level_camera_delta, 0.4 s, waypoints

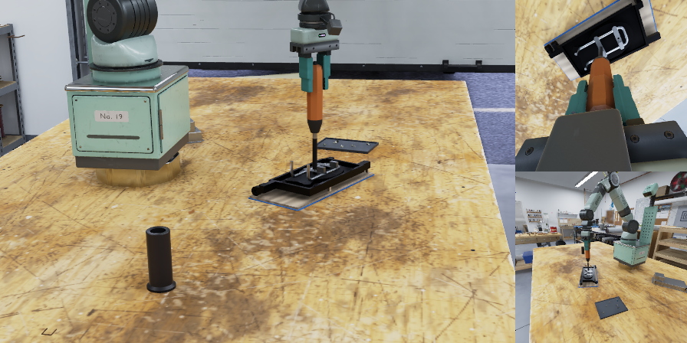R 114 339 1696, 0 100 0, 83 0 56, 32. Camera 570, -1 30 95, 100 2 0

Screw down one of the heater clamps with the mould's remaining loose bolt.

R500504499500500500468
